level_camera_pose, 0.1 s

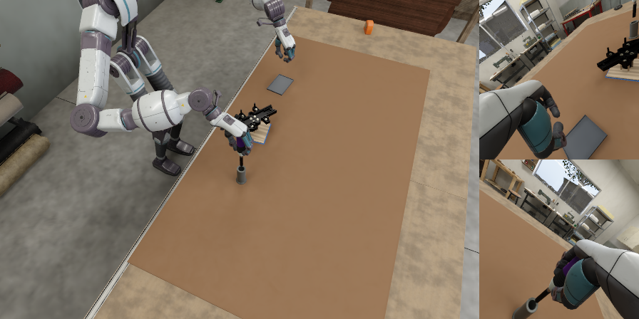R -1 1045 826, 16 97 -19, 83 -24 -50, 25, tips 22 37 152, 33 82 154, 9 83 154. L 225 1099 1461, 0 100 0, -66 0 75, 3, tips 24 -42 134, 27 -75 136, 9 -54 93. Base. Camera 2033, 0 80 59, 100 0 0
R500761456516597481583476450025t500500500i500500500m500500500 L556775615500600500434500575003t500500500i500500500m500500500 B500500500

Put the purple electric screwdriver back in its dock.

R500765457516597480583475451010t502523492i498489497m500488495 L556775615500600500434500575002
